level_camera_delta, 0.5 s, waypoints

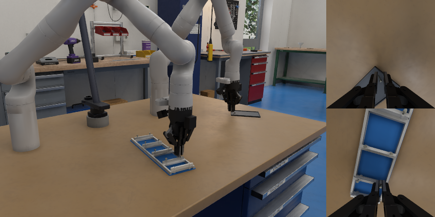R 55 358 822, -1 100 1, 72 0 70, 5. L 362 364 1382, 6 100 3, -50 0 87, 13. Camera 408, 0 26 96, 100 -1 0

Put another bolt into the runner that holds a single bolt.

R505502503499569500495 L500500500
